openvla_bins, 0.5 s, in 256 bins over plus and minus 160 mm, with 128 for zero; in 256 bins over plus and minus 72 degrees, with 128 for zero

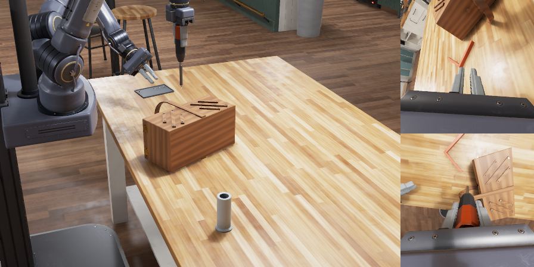R -67 -311 1921, 1 90 44, 54 36 -76, 32. L -184 -212 2197, 64 72 -25, -69 69 21, 11. Base. Camera 1673, -1 -90 -44

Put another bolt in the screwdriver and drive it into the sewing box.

162 158 87 129 147 137 2 114 127 175 183 173 136 26 128 128 128
